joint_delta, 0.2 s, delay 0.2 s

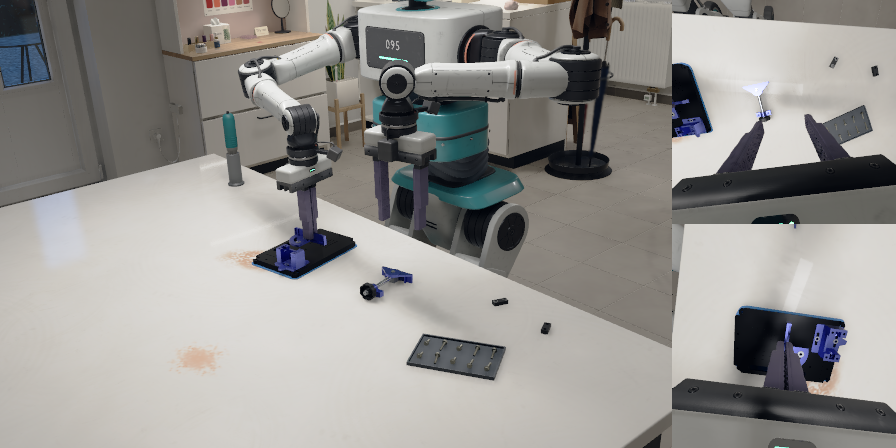R joints 79 9 -94 87 -100 84 -23, 427 23 55, -1 0 -100, 98 20 -1, 2. L joints 96 67 -92 111 -87 92 -125, 420 330 177, 0 1 -100, -21 98 0, 72. Torso joints 347. Base. Camera 1251 1300 703, -53 -76 -38, -80 59 -6

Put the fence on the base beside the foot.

R495498493498493497502498 B500500500
